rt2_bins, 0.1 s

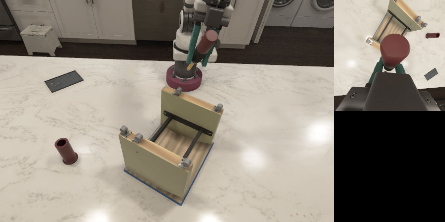R 334 -12 325, 8 -14 -99, -2 -99 14, 30. Camera 796 -96 610, -69 2 -72, -1 100 4

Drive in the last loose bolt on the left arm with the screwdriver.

0 124 126 128 143 129 147 254
